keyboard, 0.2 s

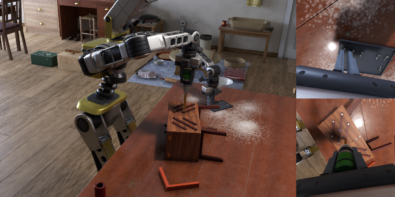R 189 576 1469, -1 100 0, 89 1 -45, 37. L 383 866 1839, 0 100 0, 89 0 46, 9. Base. Camera 885, 1 41 91, 100 -2 0

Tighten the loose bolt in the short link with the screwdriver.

R> a1 x37
